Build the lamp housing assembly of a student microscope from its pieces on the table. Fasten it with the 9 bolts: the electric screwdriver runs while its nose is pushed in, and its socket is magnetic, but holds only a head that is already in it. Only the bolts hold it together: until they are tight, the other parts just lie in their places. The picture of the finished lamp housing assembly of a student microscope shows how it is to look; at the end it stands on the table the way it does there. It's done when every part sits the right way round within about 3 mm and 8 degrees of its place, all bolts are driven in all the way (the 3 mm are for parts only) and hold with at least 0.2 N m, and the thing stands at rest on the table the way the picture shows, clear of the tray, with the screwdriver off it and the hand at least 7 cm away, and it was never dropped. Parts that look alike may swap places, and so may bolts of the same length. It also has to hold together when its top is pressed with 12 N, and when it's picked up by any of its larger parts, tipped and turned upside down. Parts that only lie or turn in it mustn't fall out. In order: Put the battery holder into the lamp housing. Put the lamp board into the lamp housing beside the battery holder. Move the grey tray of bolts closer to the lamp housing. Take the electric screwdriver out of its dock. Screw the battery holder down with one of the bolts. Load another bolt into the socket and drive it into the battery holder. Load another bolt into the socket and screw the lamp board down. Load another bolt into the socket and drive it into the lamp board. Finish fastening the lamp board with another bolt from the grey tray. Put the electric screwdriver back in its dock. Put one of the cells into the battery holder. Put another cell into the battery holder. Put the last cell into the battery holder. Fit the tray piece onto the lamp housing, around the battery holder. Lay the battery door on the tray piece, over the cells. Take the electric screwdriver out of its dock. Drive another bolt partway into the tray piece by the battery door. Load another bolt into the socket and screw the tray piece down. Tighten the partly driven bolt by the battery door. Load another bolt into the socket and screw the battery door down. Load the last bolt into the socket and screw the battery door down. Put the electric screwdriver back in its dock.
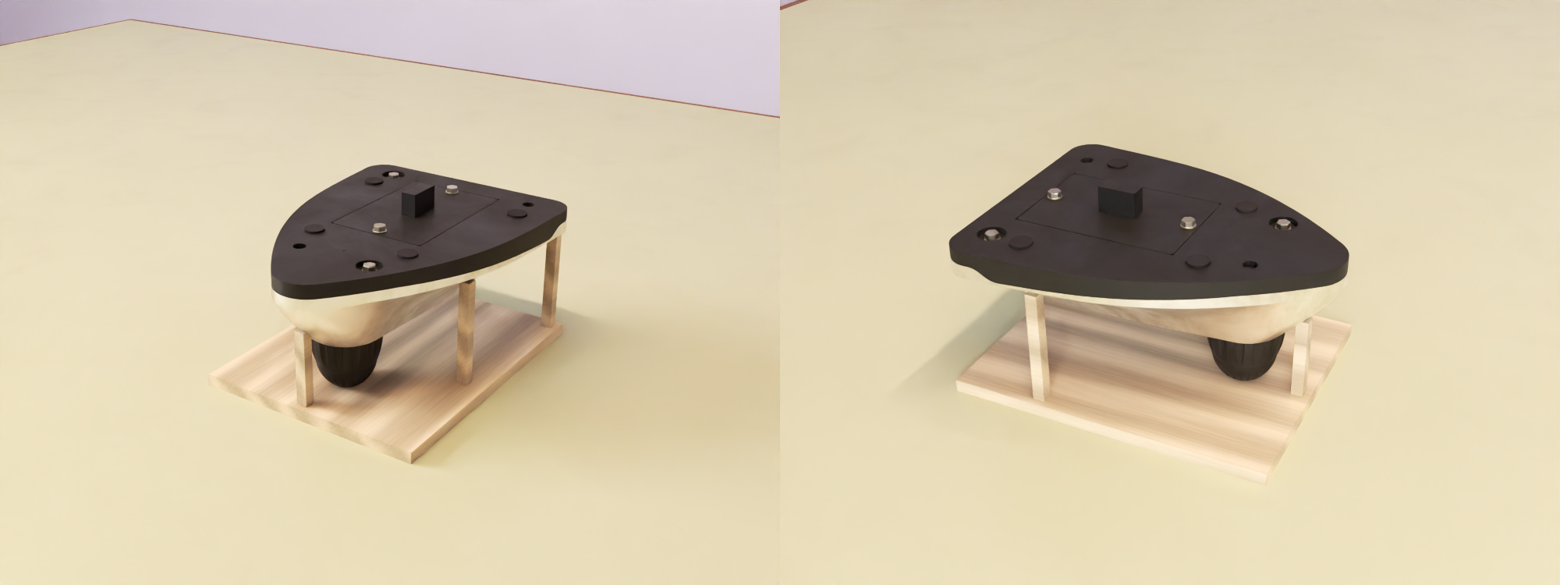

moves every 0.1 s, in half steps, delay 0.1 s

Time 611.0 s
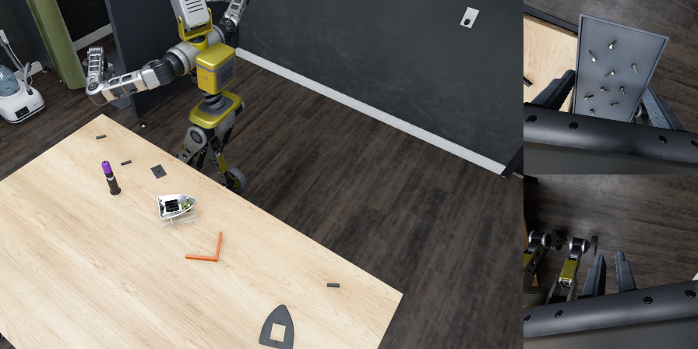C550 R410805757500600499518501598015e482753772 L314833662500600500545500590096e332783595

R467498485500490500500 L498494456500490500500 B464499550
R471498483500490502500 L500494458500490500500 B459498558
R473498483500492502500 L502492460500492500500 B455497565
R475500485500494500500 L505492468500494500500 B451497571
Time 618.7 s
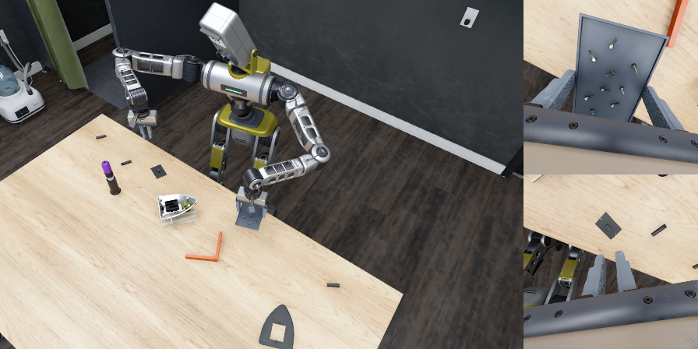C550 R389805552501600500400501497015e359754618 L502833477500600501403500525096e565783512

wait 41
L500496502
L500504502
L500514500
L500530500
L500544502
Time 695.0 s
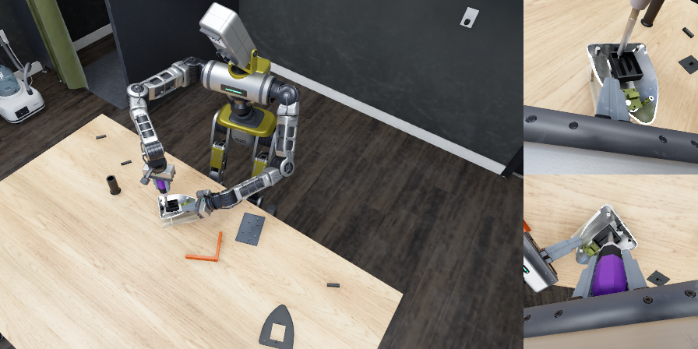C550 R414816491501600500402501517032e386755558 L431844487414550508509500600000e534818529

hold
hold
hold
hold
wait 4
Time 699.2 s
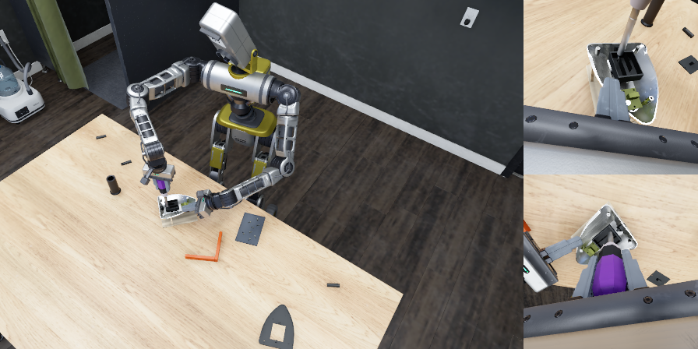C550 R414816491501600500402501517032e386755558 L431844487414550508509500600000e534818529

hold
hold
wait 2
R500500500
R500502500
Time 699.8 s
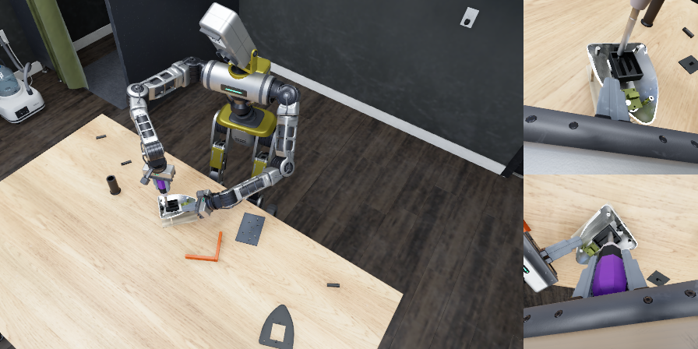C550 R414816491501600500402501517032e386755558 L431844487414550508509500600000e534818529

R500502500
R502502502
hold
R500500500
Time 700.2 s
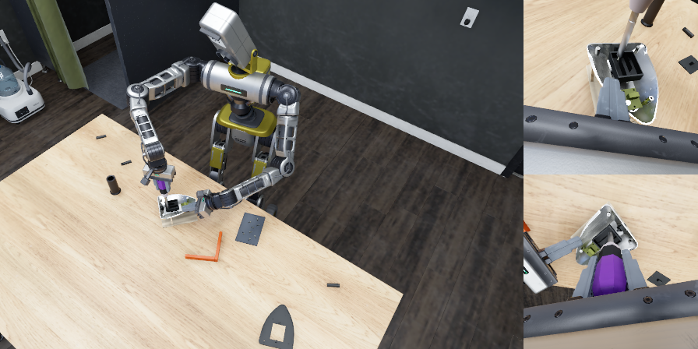C550 R414817492501600500401501517032e386755558 L431844487414550508509500600000e534818529

R498500498
R500502500
R500502500
R500502500
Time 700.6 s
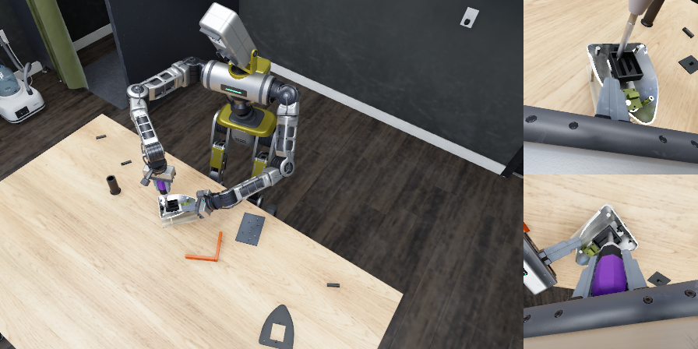C550 R414817491501600500402501517032e387756558 L431844487414550508509500600000e534818529

R500502500
hold
R502500502
hold
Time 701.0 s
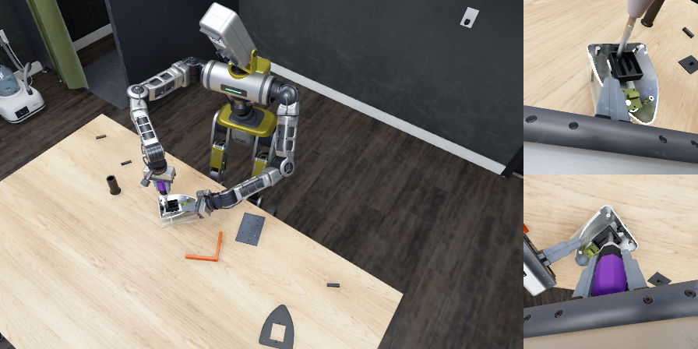C550 R414818491501600500402501517032e387756558 L431844487414550508509500600000e534818529

R500498500
hold
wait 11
R498500500
R498502502
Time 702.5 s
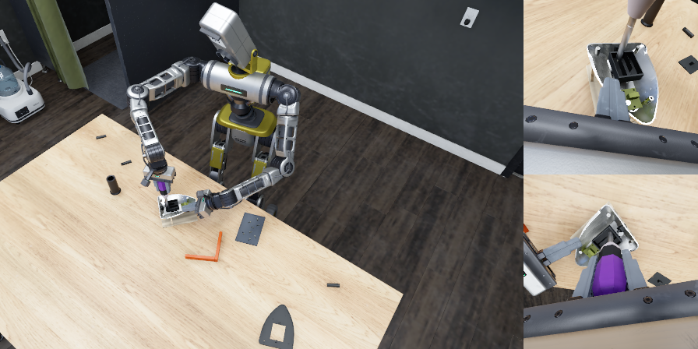C550 R414818491501600500402501517032e387756558 L431844487414550508509500600000e534818529

R500502502
hold
R500500500
R500502500
hold
R500502500
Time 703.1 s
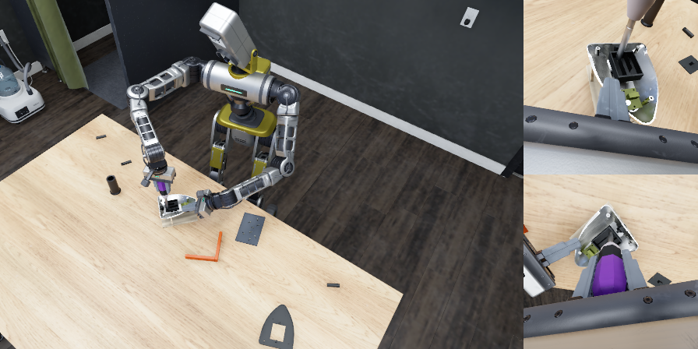C550 R414819492501600500402501517032e386757558 L431844487414550508509500600000e534818529

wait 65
R500504500
R500506500
R500510500
R500512500
hold
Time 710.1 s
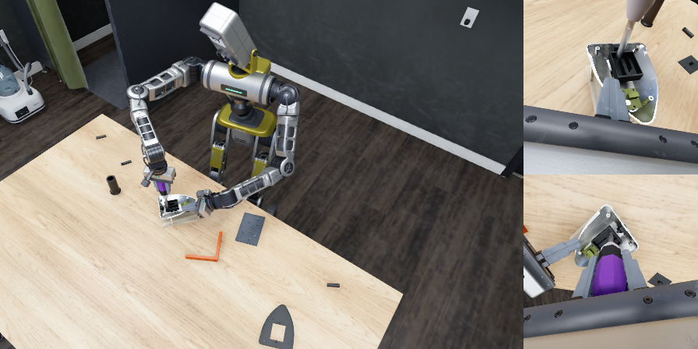C550 R414819492501600500402501517032e386757558 L431843487414550508509500600000e534818529

hold
hold
hold
hold
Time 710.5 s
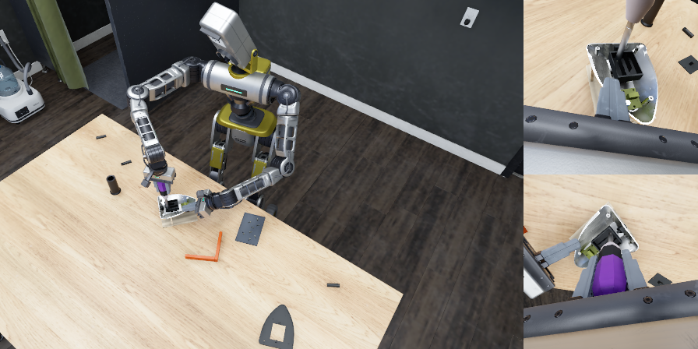C550 R414820492501600500402501517032e386757558 L431843487414550508509500600000e534818529

hold
hold
hold
hold
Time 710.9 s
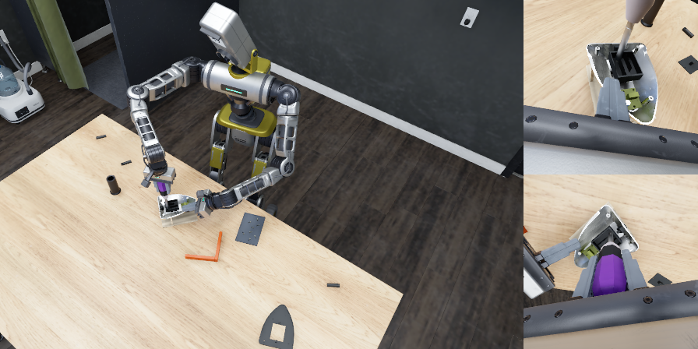C550 R414820492501600500402501517032e386757558 L431843487414550508509500600000e534818529

hold
hold
hold
hold
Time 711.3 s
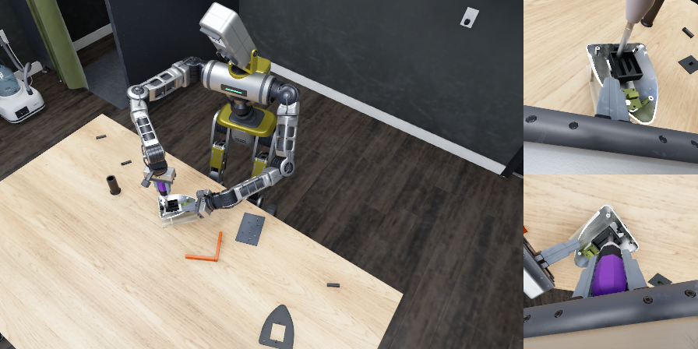C550 R414820492501600500402501517032e386757558 L431843487414550508509500600000e534818529

hold
hold
hold
R500504500
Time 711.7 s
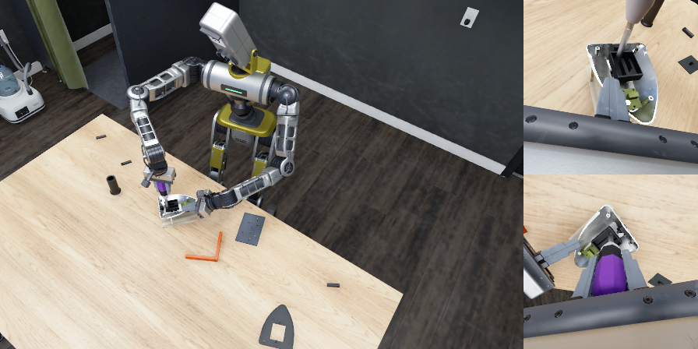C550 R414820492501600500402501517032e386757558 L431843487414550508509500600000e534818529

R500500500
R500498500
R500498500
hold
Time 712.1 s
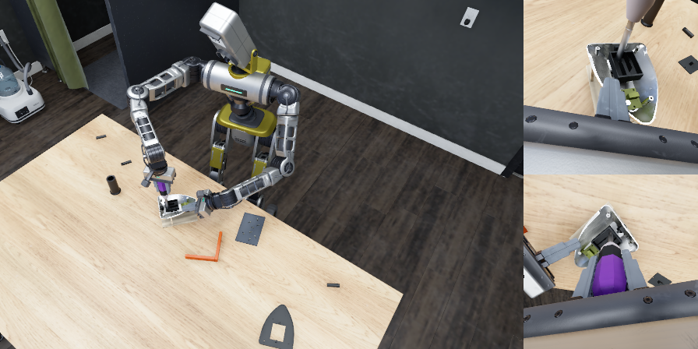C550 R414819492501600500401501517032e386757558 L431844487414550508509500600000e534818529

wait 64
R500502500
R500504500
R500510500
R500512500
R500512500
hold
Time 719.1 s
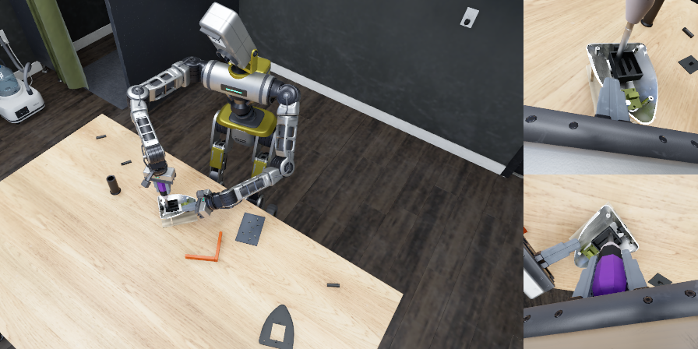C550 R414820492501600500402501517032e386757558 L431843487414550508509500600000e534818529

hold
hold
hold
R500510500
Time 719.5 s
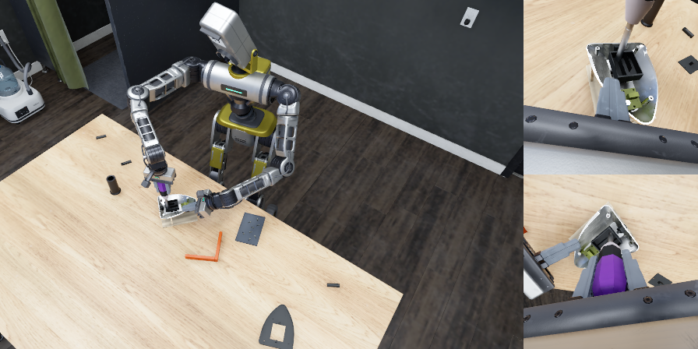C550 R414820492501600500402501517032e387758558 L431843487414550508509500600000e534818529

hold
hold
hold
hold
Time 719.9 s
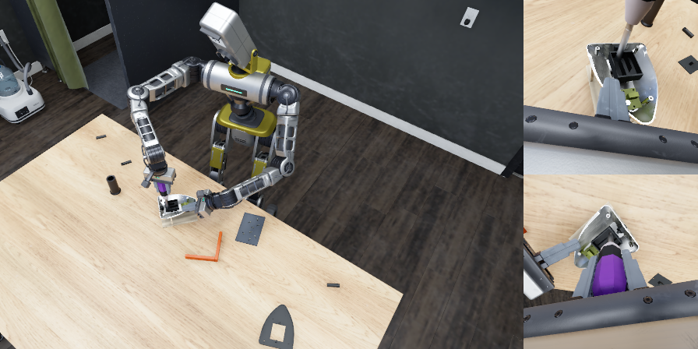C550 R414820492501600500402501517032e387758558 L431843487414550508509500600000e534818529

hold
hold
hold
R500510500
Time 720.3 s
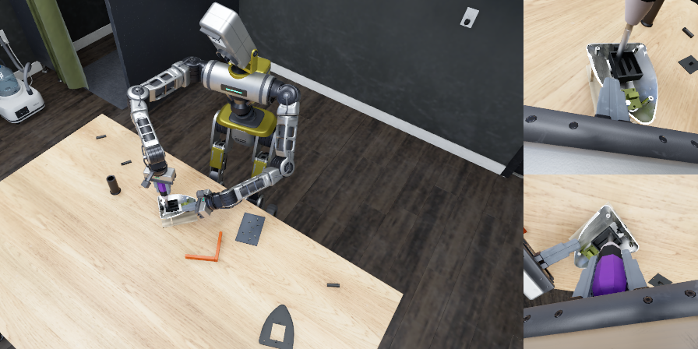C550 R414820492501600500402501517032e387758558 L431843487414550508509500600000e534818529

hold
hold
hold
hold
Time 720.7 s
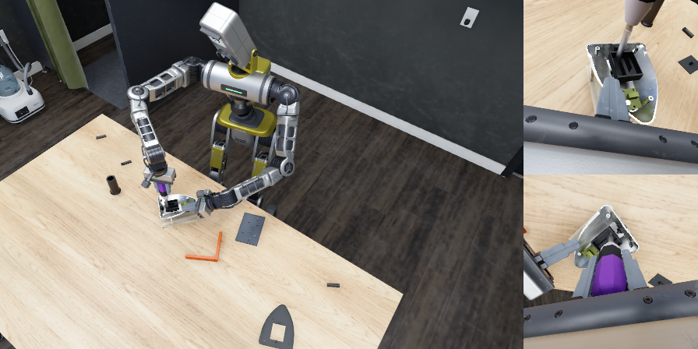C550 R414820492501600500402501517032e387758558 L431843487414550508509500600000e534818529

hold
hold
hold
R500510500
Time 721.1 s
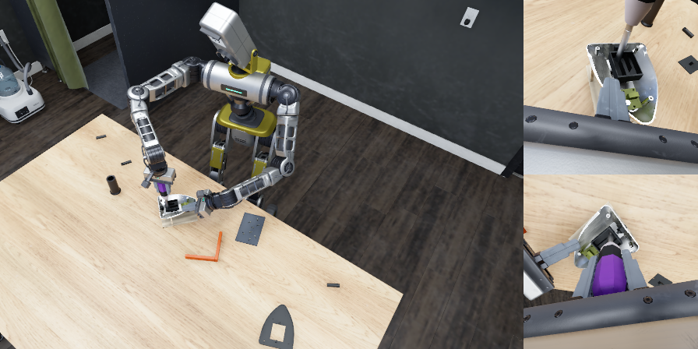C550 R414821492501600500402501517032e387758558 L431843487414550508509500600000e534818529

hold
hold
hold
hold
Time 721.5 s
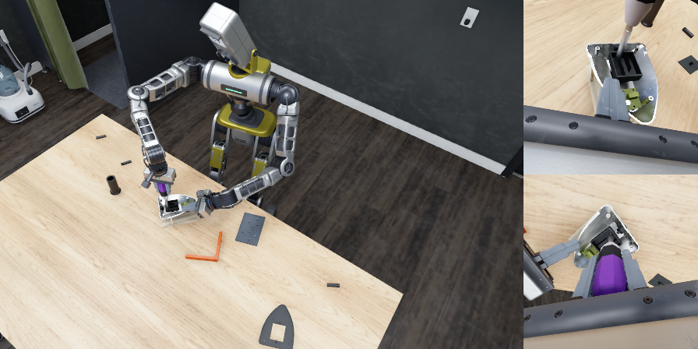C550 R414821492501600500402501517032e387758558 L431843487414550508509500600000e534818529

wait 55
L498504498
R500508500 L498506498
R500506500 L498510500
R498504502 L500512500
R498502502 L500512500
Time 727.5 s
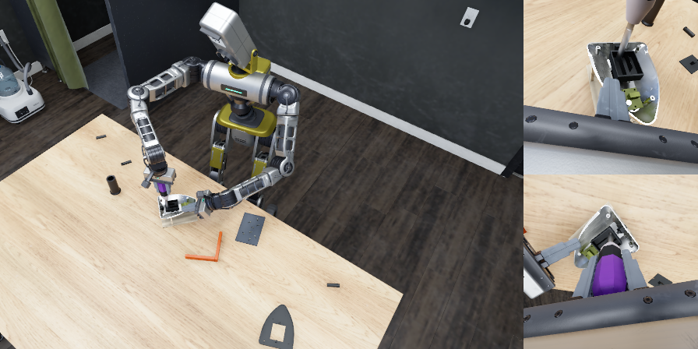C550 R414820492501600500402501517032e387758558 L431845487414550508509500600000e534818529

R500502500 L500512500
R500500500 L500514500
R500498500
R498494500 L502516502
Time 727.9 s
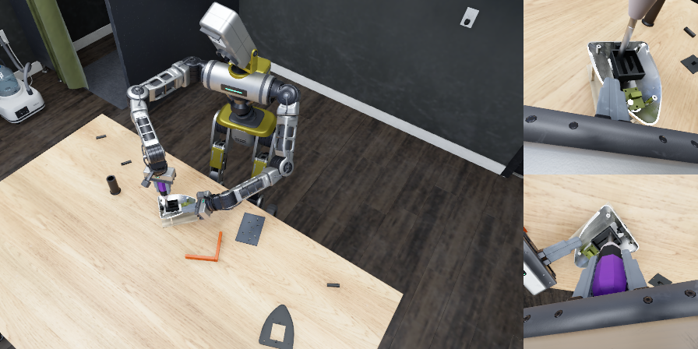C550 R414820492501600500401501517032e386757558 L430845487413549508509500600000e533818529

R498488500
R500480500
R500476500
R500478498
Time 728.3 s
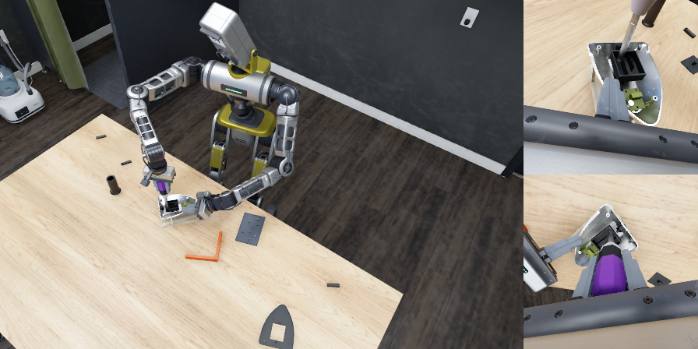C550 R413819492501600500402501517032e386757558 L430845487413548508509500600000e533819529

R500480498 L504514502
R500486500e502486500 L504512502
R500490500 L506506502
L508496502500500496500e514494493
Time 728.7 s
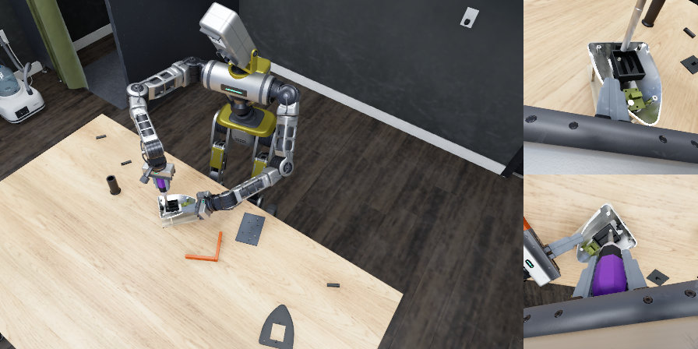C550 R414814492501600500402501517032e386754558 L430845487413549508509500600000e533819529

R504492500 L510484502498500496500
R514484503 L514470499496502498500
R530470507 L522470501488508495500
R549458512 L532480499476516491500
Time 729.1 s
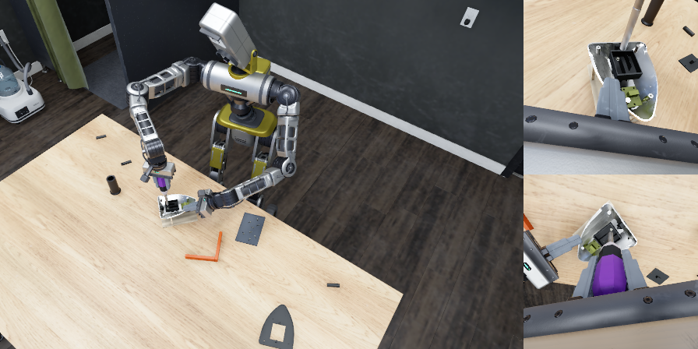C550 R415812492501600500402501517032e387753558 L433842487414550508510501600000e537818528

R567454515 L540494498461526488500
R583458519 L550506498449536482500
R593468520 L556514498443544480500
R597484522e537482478 L558518498443548478500
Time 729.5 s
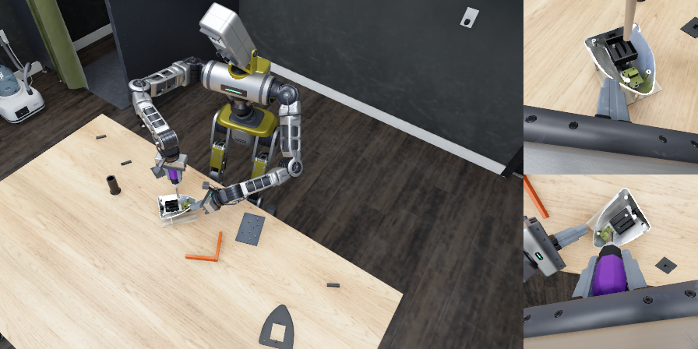C550 R429803495501600500402501517032e390748556 L441840487421561507529527592000e543814524

R593500518 L558518498447552478500
R581514517 L560516497449554478500
R563522513 L560518497451558478500
R540518510 L560516497453560476500
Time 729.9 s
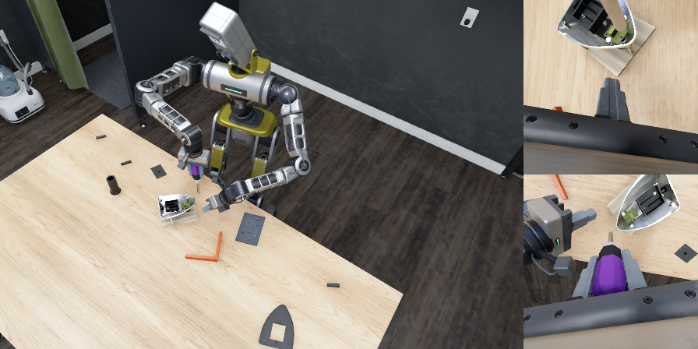C550 R449803500500600500401500517032e399747552 L455844486436576506566551556000e551808521

R520512505 L560516499457562476508
R508504502 L560516499461564476500
R502500500 L560516497463566476500
L560514497467568477500
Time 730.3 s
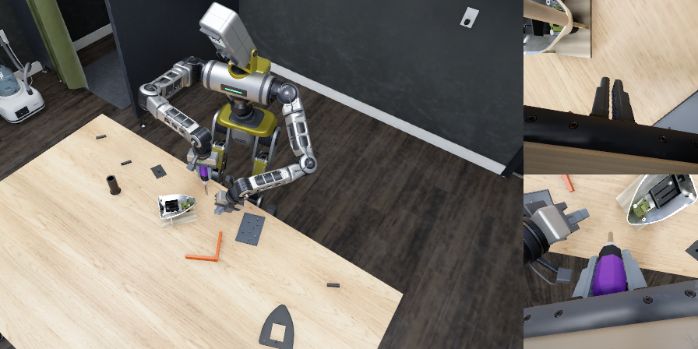C550 R455806501501600500402501517032e401748550 L468848486454589505589546501006e556803519

L562514497471568475500
L562514497475570475500
L560514497479572475500e514472489
L560514499483572475500
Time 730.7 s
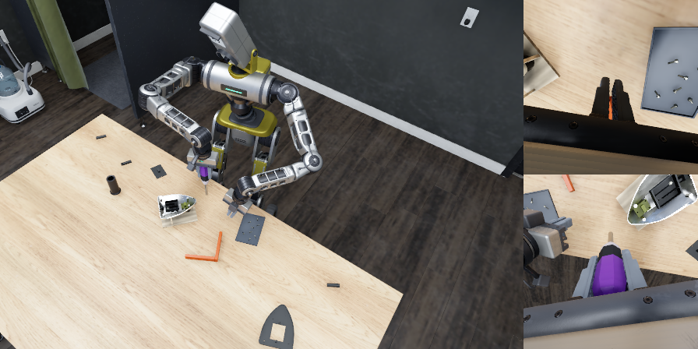C550 R455806501501600500402501517032e401748550 L482851486473596502581524446006e561798517

L558512498487570475500
L554510498491564476500
L544508498493552480500
L528506499495536486500
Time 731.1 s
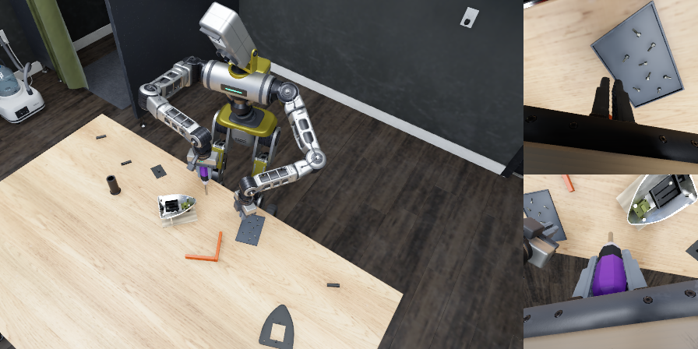C550 R455806501501600500402501517032e401748550 L494854485493600501544504410006e563793515

L516504499498520492500
hold
hold
hold
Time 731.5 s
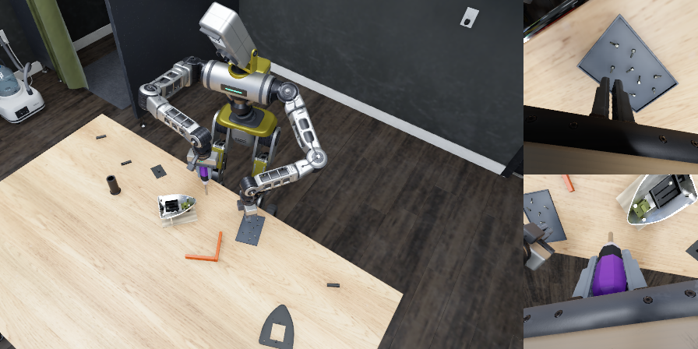C550 R455806501501600500402501517032e401748550 L499854485500600499528500404006e564792515

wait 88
L500502500
L500512500502504500500
L500526500502506500500
L500536502500506500500
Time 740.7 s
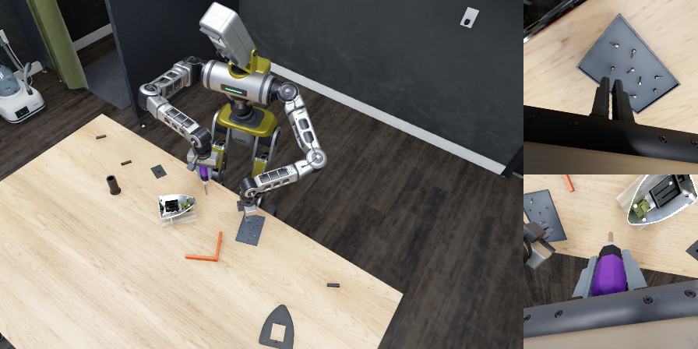C550 R455806501501600500402501517032e401748550 L499856485500600500526500403006e564792515

L500538502500506500500
L500528500500504500500
L500516500
L500508500
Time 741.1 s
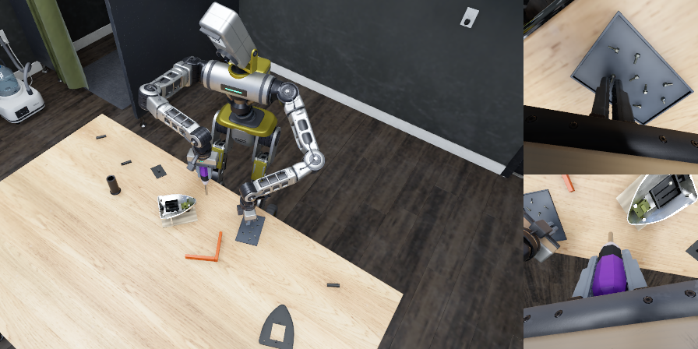C550 R455806501501600500402501517032e401748550 L499863485500600500523500403006e562795516

hold
hold
L500504500500500500497
hold
hold
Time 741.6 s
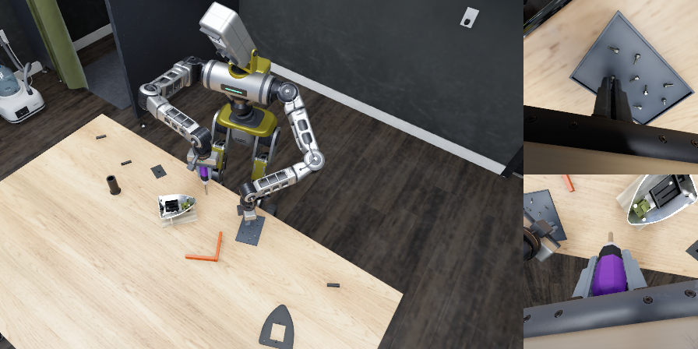C550 R455806501501600500401501517032e401748550 L499864485500600500523500403002e562795516

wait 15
L500502502
L500500502
L500496502
L500488502
L498480500
L496476500500494502500
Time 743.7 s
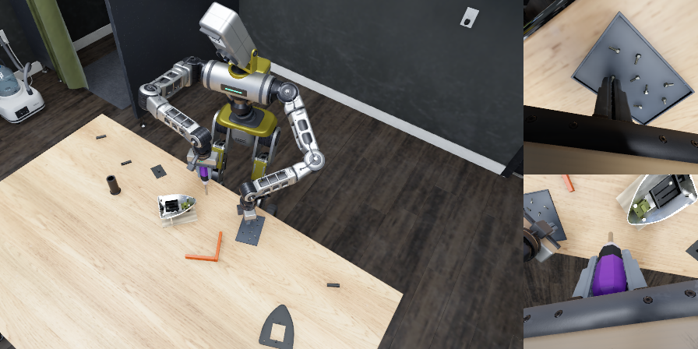C550 R455806501501600500402501517032e401748550 L498862485500600500523500403002e563795516

L492476502500486506500
L484482505503472514500
L474488509505458522500
L468492511509444526500e520508511
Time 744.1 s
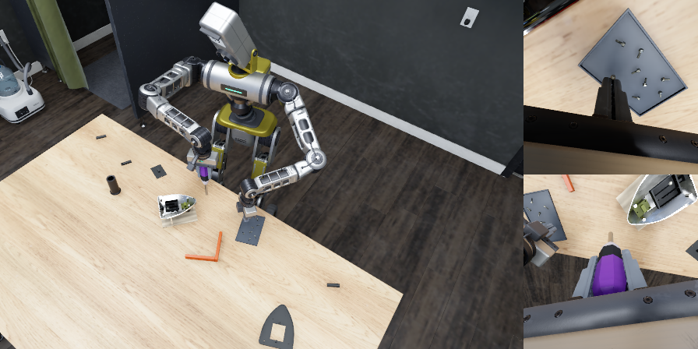C550 R455806501501600500402501517032e401748550 L497858486496600500530501405002e564794516

L464492511511436530500
L463494514515434531500
L463494514519434533500
L461492514525436533500
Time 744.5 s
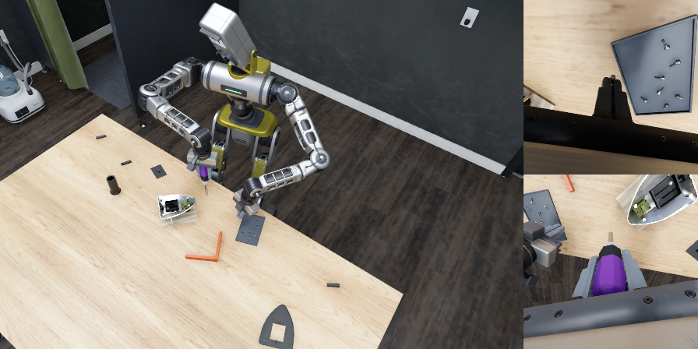C550 R455806501501600500401501517032e401748550 L490856488475597501566518427002e568797520

L461492514527438531500
L463492514531438531500
L463492514535440533500
L463492514539444532500
